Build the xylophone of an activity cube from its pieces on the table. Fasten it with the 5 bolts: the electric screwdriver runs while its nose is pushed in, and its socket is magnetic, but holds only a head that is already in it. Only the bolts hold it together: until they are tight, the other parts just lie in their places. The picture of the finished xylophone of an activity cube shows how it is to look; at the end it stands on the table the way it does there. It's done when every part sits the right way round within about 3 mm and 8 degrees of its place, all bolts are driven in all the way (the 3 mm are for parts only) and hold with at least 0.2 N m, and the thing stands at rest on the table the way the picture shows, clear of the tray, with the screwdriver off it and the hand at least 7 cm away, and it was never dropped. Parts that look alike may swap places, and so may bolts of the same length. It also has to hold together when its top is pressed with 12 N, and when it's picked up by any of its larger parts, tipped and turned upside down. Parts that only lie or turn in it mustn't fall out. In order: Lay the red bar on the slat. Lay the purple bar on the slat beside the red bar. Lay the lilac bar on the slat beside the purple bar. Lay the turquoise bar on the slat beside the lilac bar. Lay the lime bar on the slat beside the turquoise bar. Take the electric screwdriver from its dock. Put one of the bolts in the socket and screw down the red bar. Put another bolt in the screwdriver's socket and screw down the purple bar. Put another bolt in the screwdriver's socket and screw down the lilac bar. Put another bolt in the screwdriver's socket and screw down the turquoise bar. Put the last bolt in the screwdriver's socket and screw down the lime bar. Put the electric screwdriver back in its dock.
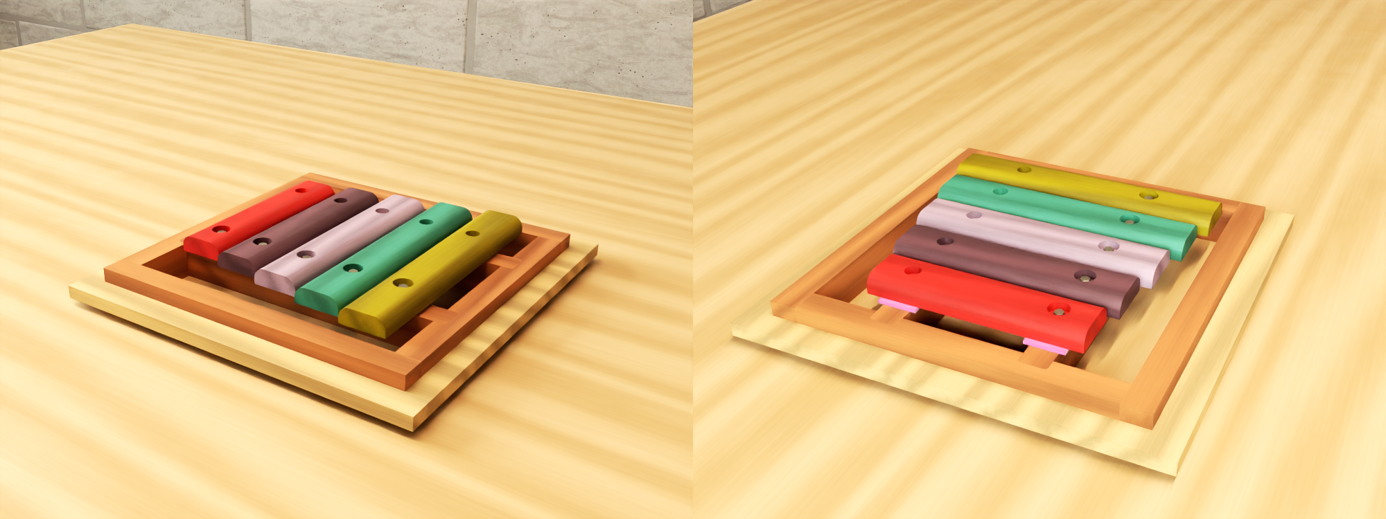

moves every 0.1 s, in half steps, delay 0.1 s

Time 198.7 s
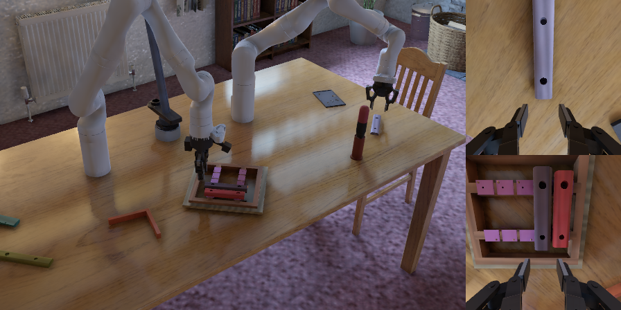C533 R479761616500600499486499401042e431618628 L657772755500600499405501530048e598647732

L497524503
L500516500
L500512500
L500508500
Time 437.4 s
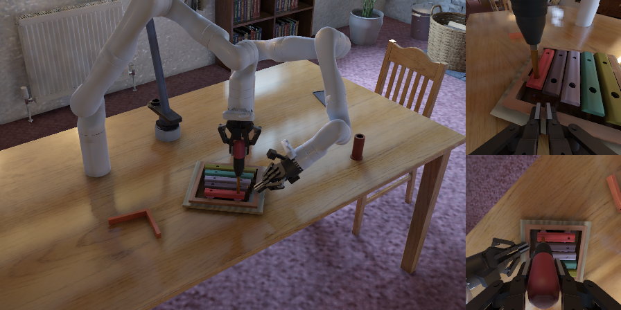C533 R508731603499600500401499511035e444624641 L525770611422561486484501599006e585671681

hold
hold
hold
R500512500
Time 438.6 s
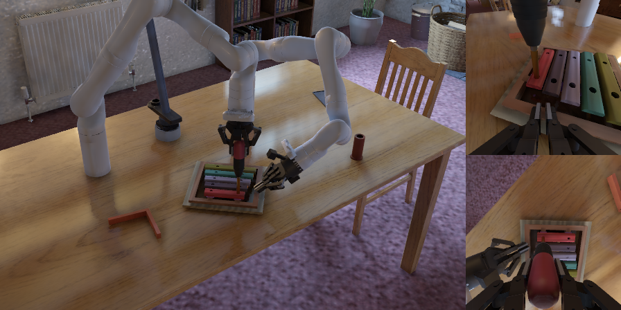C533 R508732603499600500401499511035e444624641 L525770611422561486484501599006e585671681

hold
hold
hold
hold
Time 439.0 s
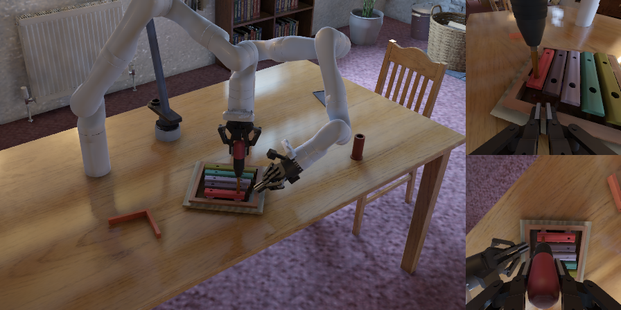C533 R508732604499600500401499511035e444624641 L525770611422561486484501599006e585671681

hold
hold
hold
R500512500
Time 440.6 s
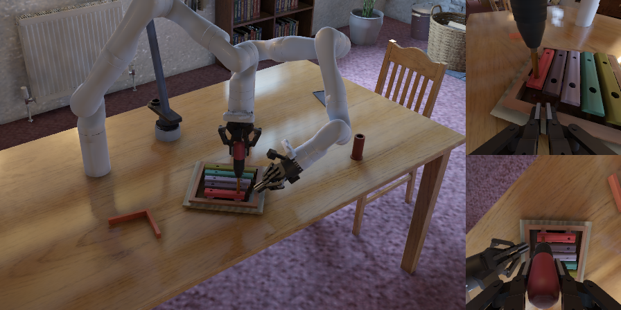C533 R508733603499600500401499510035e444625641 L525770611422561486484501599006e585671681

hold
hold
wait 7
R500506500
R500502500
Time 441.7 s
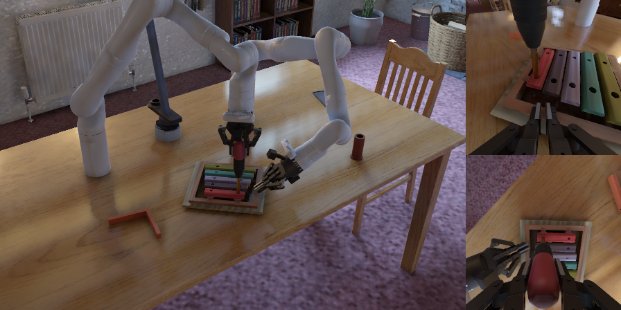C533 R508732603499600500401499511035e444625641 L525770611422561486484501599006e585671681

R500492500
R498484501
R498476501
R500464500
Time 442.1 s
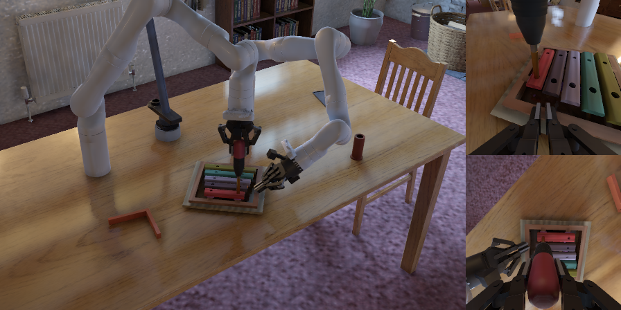C533 R508731604499600500401499511035e443624641 L525770611422561486484501599006e585671681

R502470499
R500482500
hold
hold
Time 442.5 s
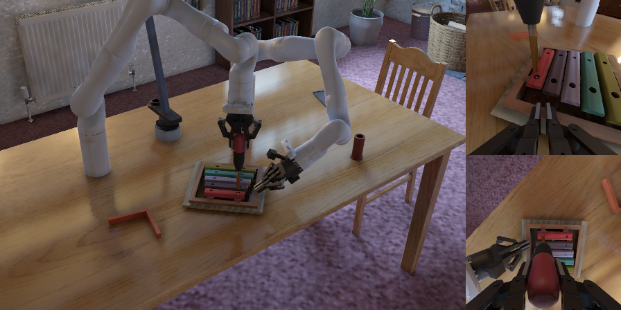C533 R508725603499600500401499511035e442623641 L525770611422561486484501599006e585671681

hold
hold
hold
hold
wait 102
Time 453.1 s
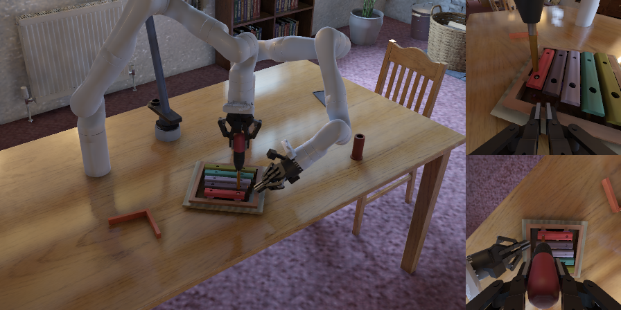C533 R508726604499600500401499511035e442623641 L525770611422561486484501599006e585671681

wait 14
R500494500 L501502502
R501484502502500499500 L505490503
R502472509502496496500 L512474505502498499500
R508462533505486488500 L524454519507492499500e491450524
R512460562508474479500 L533444538517488498500
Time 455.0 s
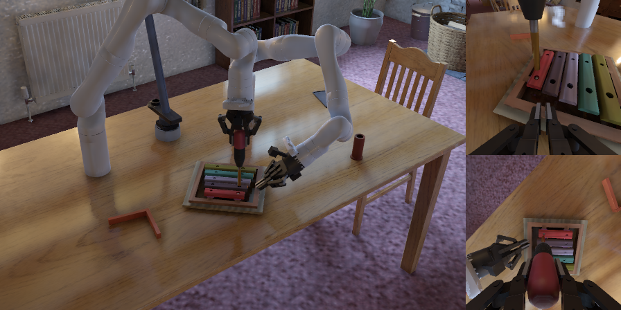C533 R509721606503600502400503507035e438621642 L527765613423562486481499598006e585666683

R517462586510464472500 L540448561530476495500
R521466599511460467500 L545458578541466496500
R522470606509460462500 L545474591547458496500
R520476608508460461500 L544488595549456495500
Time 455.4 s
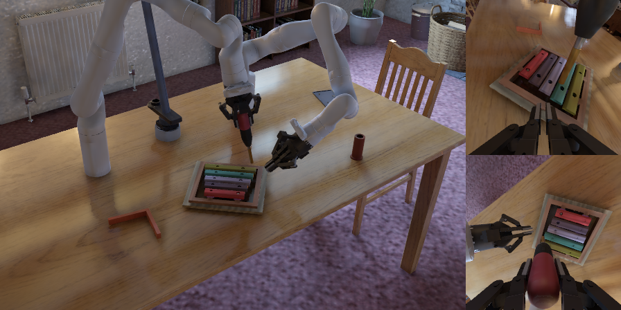C533 R512715624521597511404522483035e427614643 L535757625427567486463478590006e582653691

R522482603504464462500 L538496592547456493500
R522490592502470466500 L535500589547456493506
R521498569501480477500 L535500592547454493500
R517510544501488486500 L535498594544452493500
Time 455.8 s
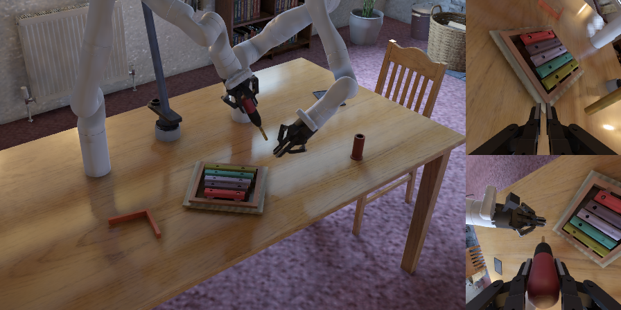C533 R517712645540589521419546462035e414609644 L543756645434574487435453560013e576639701

R514514522 L536500599544452493500
R508516509 L538498597542452493497
R505508503 L538498597542450493500
L538500597540448491500
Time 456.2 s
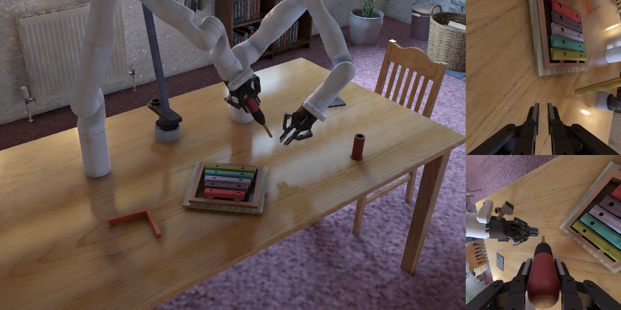C533 R520715649543587523423549460035e415610644 L552755668443581489418444510011e567627711

L538504597539448493500
L541506598537448491500
L542506599536446490500
L539506599535446491500
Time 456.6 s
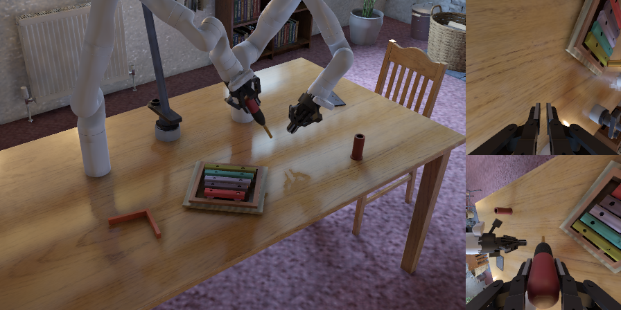C533 R520716649543587523423549460035e415610644 L560757689452587491421452462009e562621717

L539504602533444492500
L539502602532444491500e481486514
L536502599530444489500
L535502597529444491500
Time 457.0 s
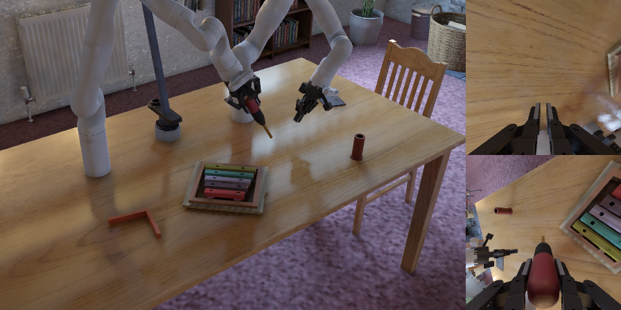C533 R520716649543587523423549460035e415610644 L567757708459591492440467427009e559619720

L538502597528442489500
L539502596528440489500
L538502595525440489500
L536500596523440490500
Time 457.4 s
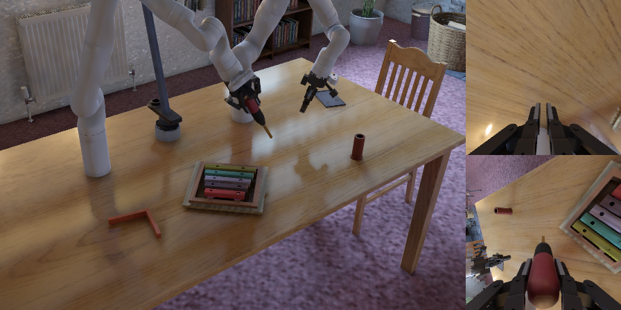C533 R520716649543587523423549460035e415610644 L576758731470595494482489402009e558616725

L538500597520440490500
L539502596519440488500
L538502597519440488500
L538500597516438488500
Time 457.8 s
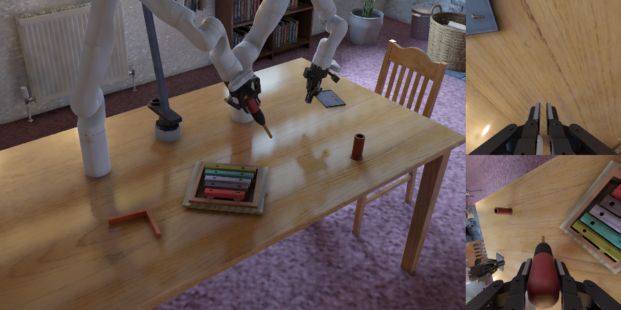C533 R520716649543587523423549460035e415610644 L583758750478597496521501402009e560617728

L539500596515436487500
L538500595514438488500
L538502595512438489500
L536504599511436488500
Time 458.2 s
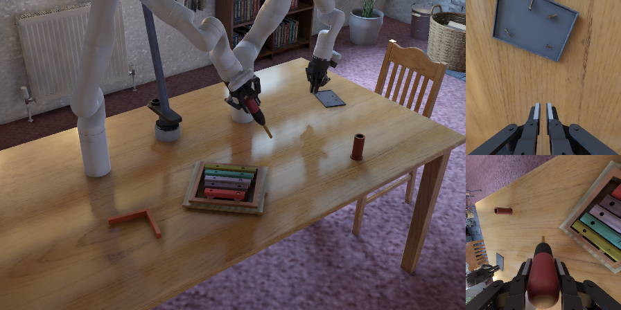C533 R520716649543587523423549460035e415610644 L592758773489599498568506427009e567620734

L533508598508436488500e545524533
L533512598507440486500
L531522590504454489500
L529530578503468492500
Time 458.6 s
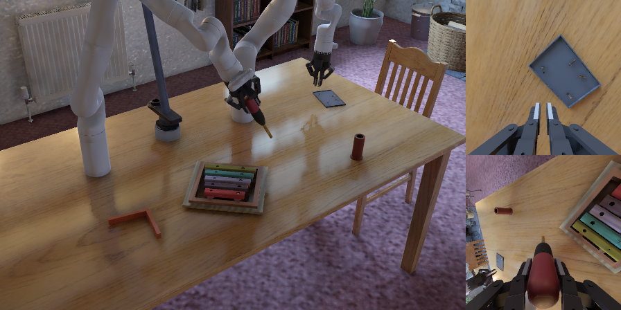C533 R520716649543587523423549460035e415610644 L598760792497600500591503459009e575624740

L521538551502484496500
L511540525500494497500
L505534506
L503524500
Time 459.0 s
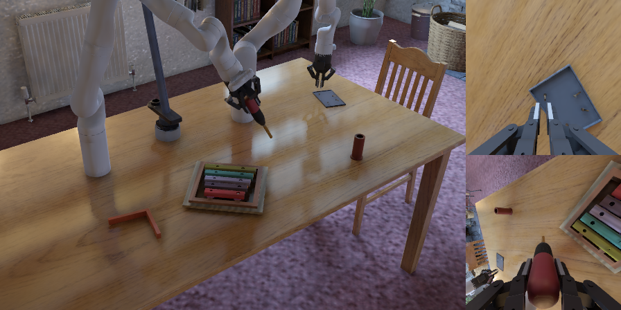C533 R520716649543587523423549460035e415610644 L601769802499600500595501470009e585632750

hold
hold
hold
hold
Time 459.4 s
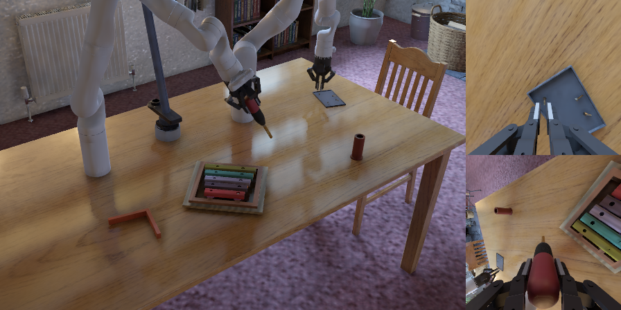C533 R520716649543587523423549460035e415610644 L601770802500600500595501470009e585632751

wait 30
L500502500500500500505
L500502500500496500500
L500502500500490500504
L502502499500480500500
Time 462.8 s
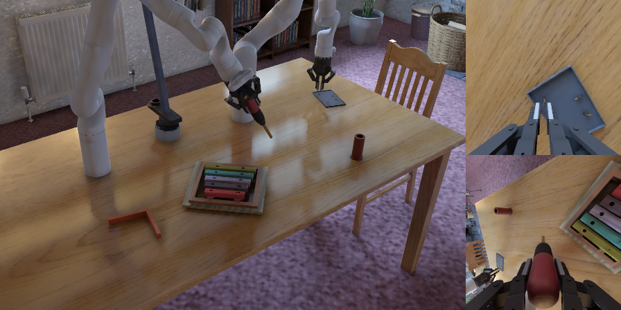C533 R520716649543587523423549460035e415610644 L602770801500600500596501471011e585632750

L503504497500468500500
L504504499500458500500
L503504500500450500504e520520477
L504504499500446500500
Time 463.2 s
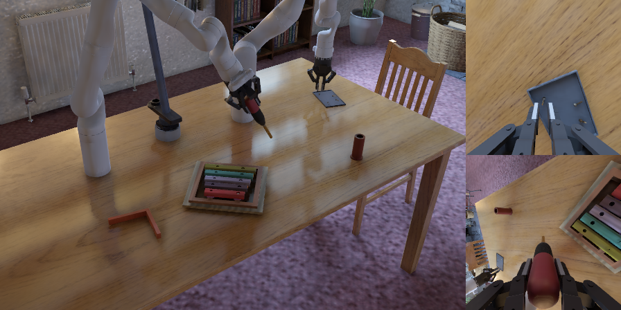C533 R520716649543587523423549460035e415610644 L602771801499600500600501492013e587634748

L502504499500444500506
L503504500500444500500
L503506500500444500503
L504504499500446500500
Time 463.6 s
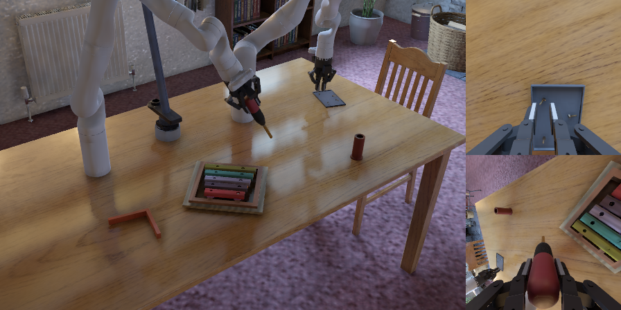C533 R520716649543587523423549460035e415610644 L602772801499600500593500538022e593640743

L502502499500446500500
L502504499500446500500
L502506499500446500500
L501504502500448500500
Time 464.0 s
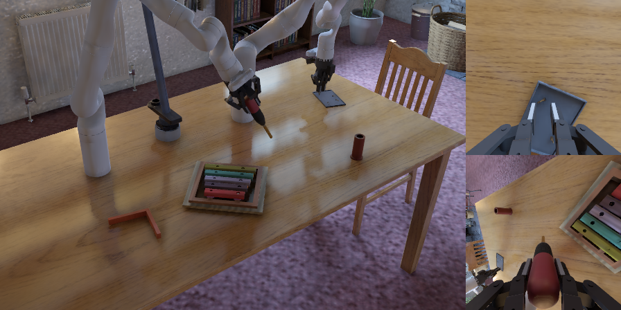C533 R520716649543587523423549460035e415610644 L603772801500600500570500572022e596644739

L502504499500450500504
L503504497500456500500
L500506497498464501500
L500504500499474498500e510516494
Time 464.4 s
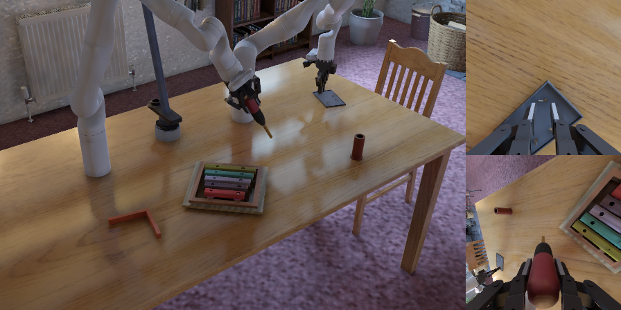C533 R520716649543587523423549460035e415610644 L603773801500600500541500591026e598647737

L502506499500484500500
L502508499500492500497
L503510500
L498512501
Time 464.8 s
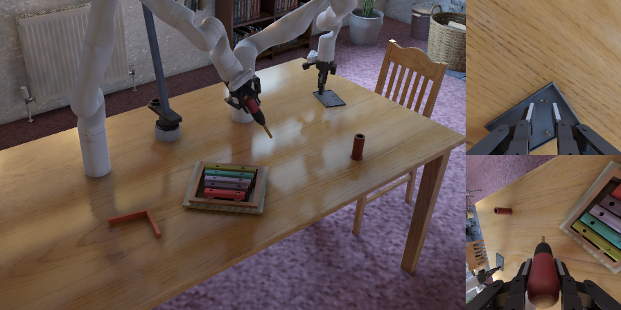C533 R520716649543587523423549460035e415610644 L603774801500600500531500595026e600650736

L499510498
L500506500
L500506500500500500477
hold
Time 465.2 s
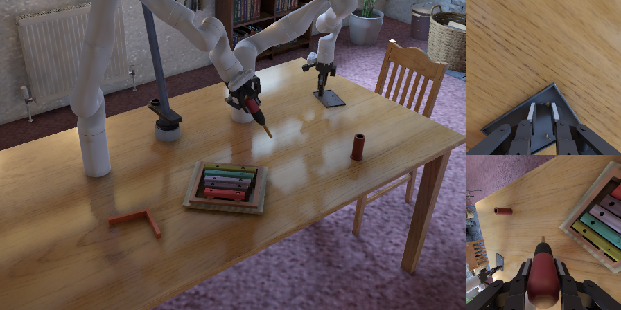C533 R520716649543587523423549460035e415610644 L603777801500600499531500595022e601651736

hold
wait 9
L503502500
L506500500
L510500502
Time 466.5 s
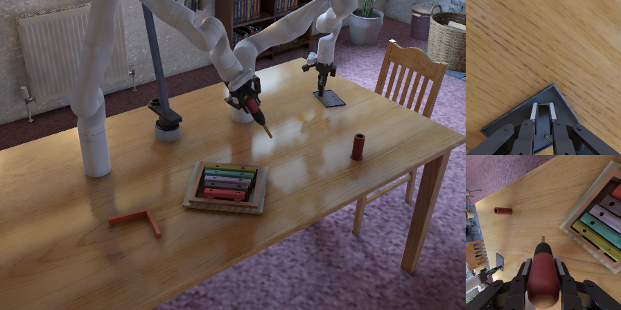C533 R520716649543587523423549460035e415610644 L603777801500600499531501595016e601651736

L511498504
L510498505
L508500503
L504502502
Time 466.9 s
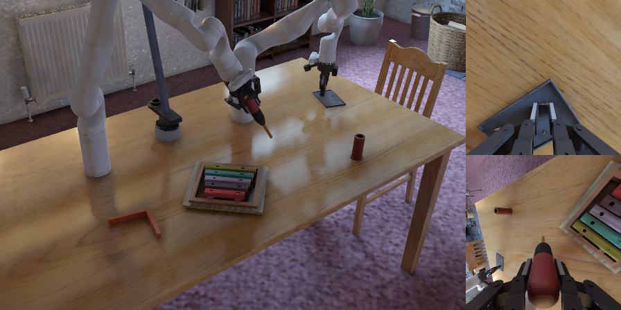C533 R520716649543587523423549460035e415610644 L605776801500600500531500595016e601651736

L503502500
L501500502500500500514
L501500502500500500509
hold
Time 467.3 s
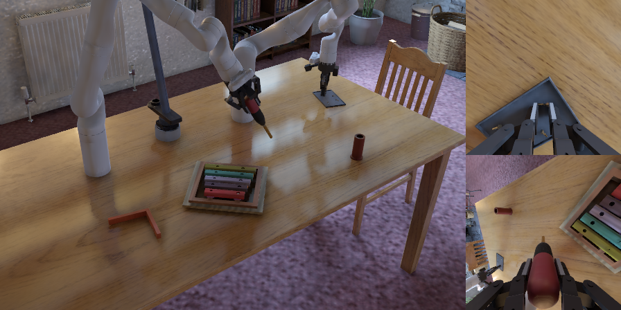C533 R520716649543587523423549460035e415610644 L606777802500600499531501595016e601652737

hold
hold
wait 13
L500498500
L500492500
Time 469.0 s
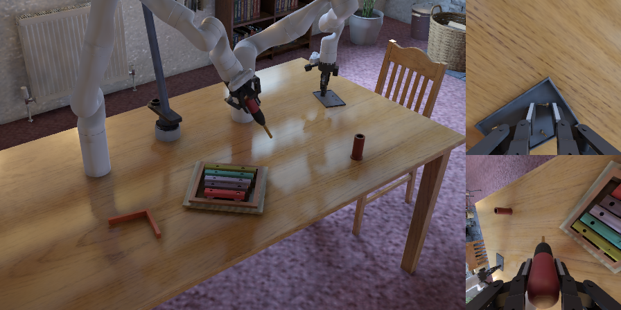C533 R520716649543587523423549460035e415610644 L606777802500600499531501595025e601652737

L502486499
L502486499
L500492500500504500503
L498496501500510500497
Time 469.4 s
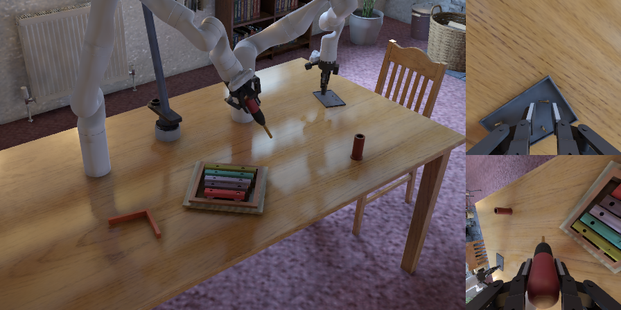C533 R520716649543587523423549460035e415610644 L606774802500600500531500595025e600650736

L497498500500520500493
L497500500500534500500
L497500500500546500489
L497498497500550500500
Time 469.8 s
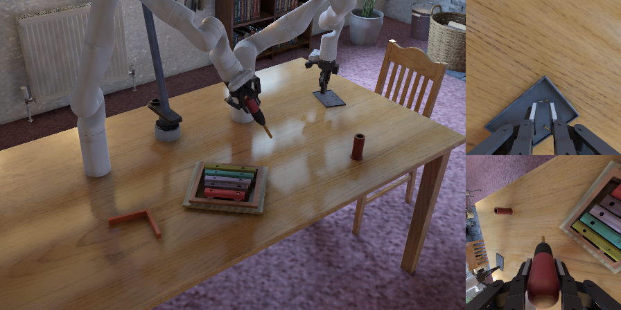C533 R520716649543587523423549460035e415610644 L606774802500600500545500589019e599648737

L497498497500552500496
L497498497500554500500
L497498500500556500500
L497498500500556500500
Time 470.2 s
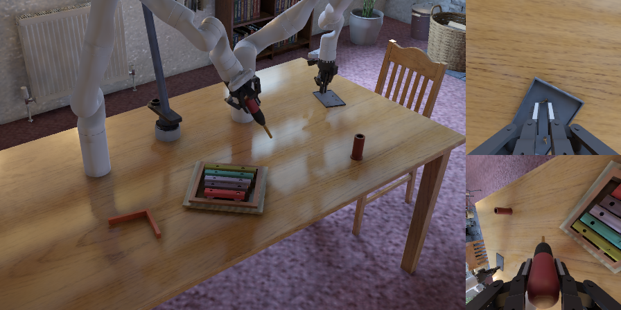C533 R520716649543587523423549460035e415610644 L605774801500600500579501561011e595643742

L499498498500554500500
L499498498500554500500
L499496498502556499500e488484511
L497498497500556500500
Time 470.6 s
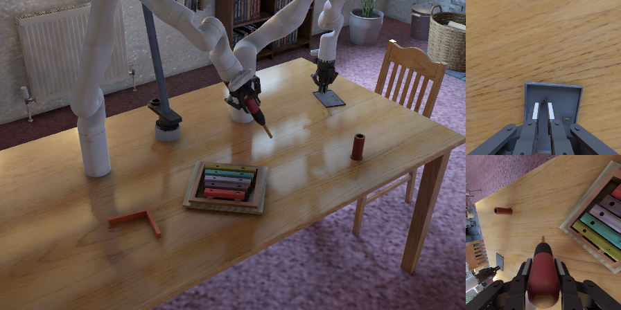C533 R520716649543587523423549460035e415610644 L605773801500600500597500524011e592639745

L497498497500554500500
L498498501500552500500
L497498500500544500500
L497500500500534500500
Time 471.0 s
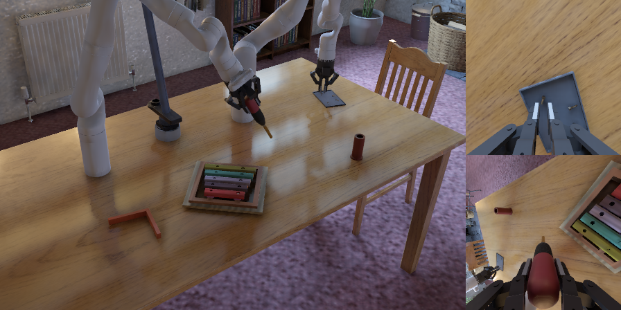C533 R520716649543587523423549460035e415610644 L605773801499600500599501485011e590636748

L497498500500522500500
L499498498500514500500
L500500497502508499500
hold
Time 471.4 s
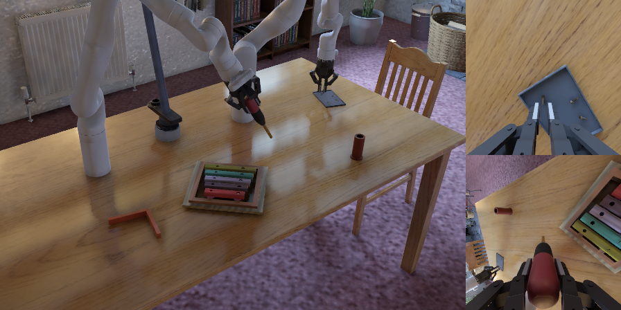C533 R520716649543587523423549460035e415610644 L605773800499600500595501470011e588635749

L500500500500500500500
hold
hold
hold
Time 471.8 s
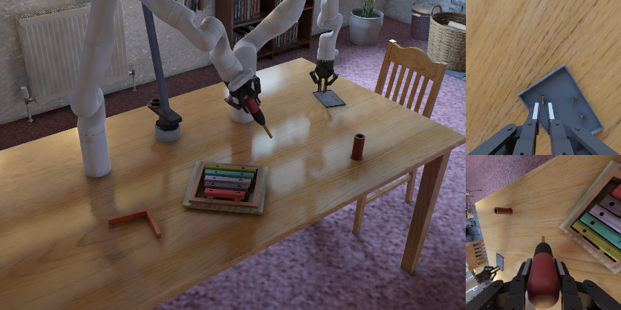C533 R520716649543587523423549460035e415610644 L604773800500600501595500469011e588635749

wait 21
L499502498
L499508498
L499514498
L499516498
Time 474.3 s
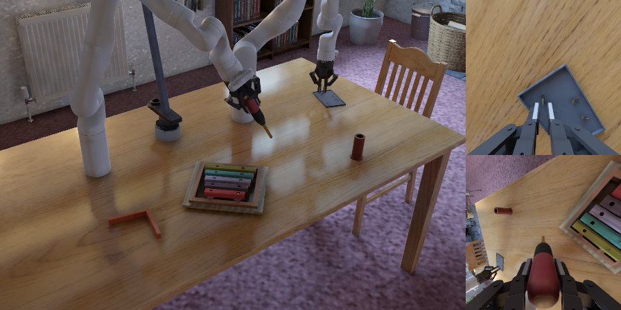C533 R520716649543587523423549460035e415610644 L604774800500600501595500469011e589635750

L500514500
L498512501
L498508501
L499506498
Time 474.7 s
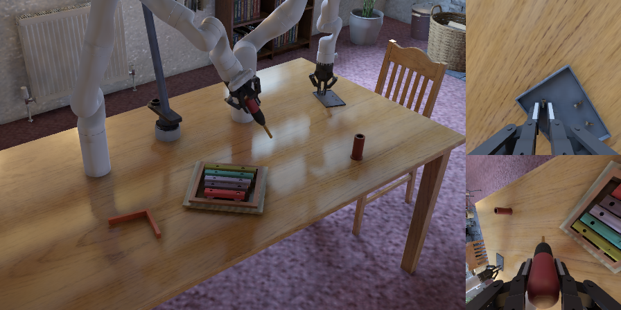C533 R520716649543587523423549460035e415610644 L604777800500600501595500469011e590637751

hold
L499504498500500500494
L499504498500500500494
L502506499500500500491
hold
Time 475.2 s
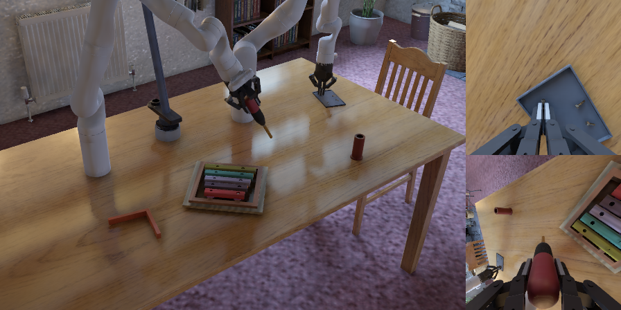C533 R520716649543587523423549460035e415610644 L604777800500600501595500470002e590637751

hold
hold
hold
hold
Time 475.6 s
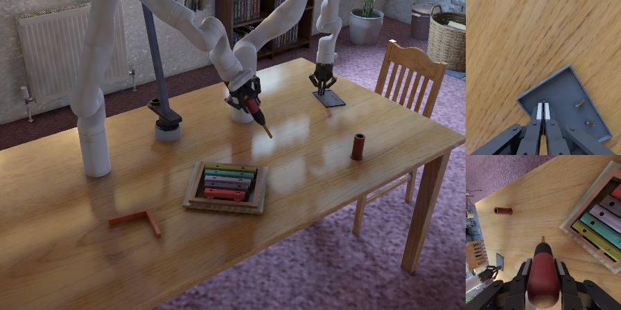C533 R520716649543587523423549460035e415610644 L604777800500600501595501470001e590637751

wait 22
L502504499
hold
hold
hold
hold
hold
hold
hold
hold
hold
hold
hold
L502502499
R500498500503502500500 L502490499
R500496500504506502500 L502472496500502500500
R502496499507512502500 L498444489498510501500
R501498502508518503500 L492428475497522505500
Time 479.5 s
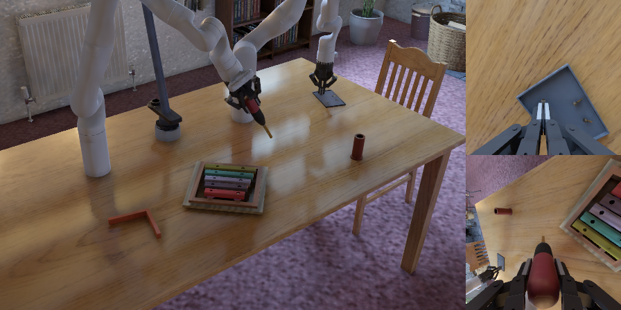C533 R520715649543587523421549463035e415610644 L604773799500600500595500468001e586633749

R500498500511522506500 L486432457494540508500
R500498500514526507500 L480448438492556512500
R500498497514528507500 L476464428491566514500
R498498501514526507500 L475474423488568513500
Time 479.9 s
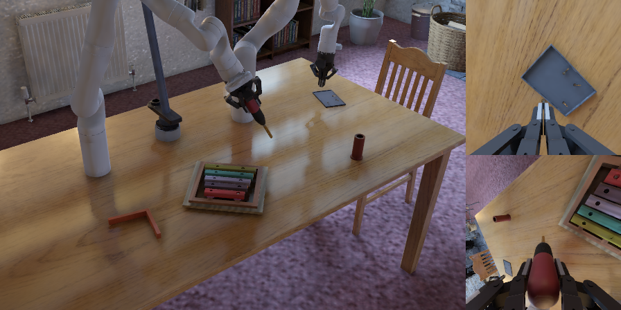C533 R520715649543587523415548479035e415610645 L601761791495600497583503445001e578626744

R498498501512524505500 L472484423484566512500
R500498497510520505500 L472490423482566510500
R500498500508514503500 L472496423481564509500
R500498500505512503500 L472500423480564507500e489494491
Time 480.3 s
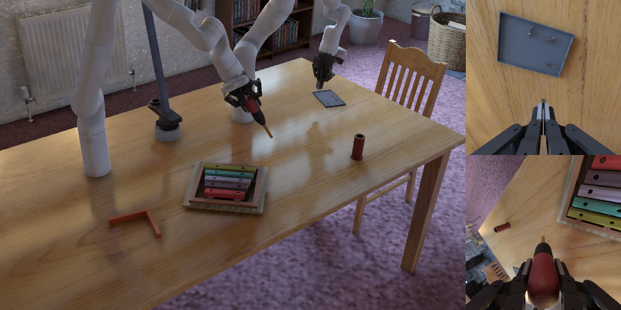C533 R520716649543587524410544500035e415610646 L595757772483598492541499409001e570621740

R500498500504508502500 L474500425478564506500
R500496500503504500500 L474500422477562507500
L474500422476562506500
L472502420474562504500
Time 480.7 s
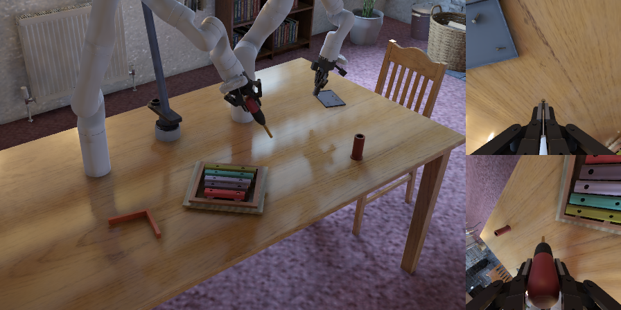C533 R520716649543587524410543506035e415610646 L590757758475596487501487401001e569620739

R500498500 L472502420473560503500
L472502420470560502500
L472500423467560502500
L471498424466558501500
